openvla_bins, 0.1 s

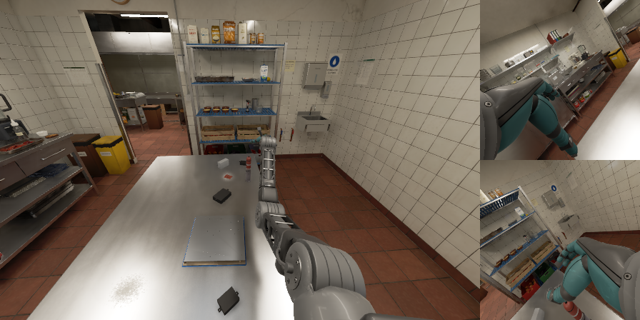R 106 -127 1018, -57 1 82, 78 -32 54, 62, tips 15 8 124, 24 86 125, 6 85 125, -10 41 66. L -428 502 -57, -45 65 61, 78 62 -7, 96, tips 15 12 123, 21 -106 124, 4 -106 125, -13 -107 122. Base. Head -85 29. Camera 1518, 0 -87 -49

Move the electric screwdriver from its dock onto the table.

129 127 130 128 129 129 165 128 128 128 128 128 128 128 128 128 128 128 128 128 128 128 128 128 128 255 128 128 128 128 128 128 128 128 128 128 128 128 128 128 128 128 128
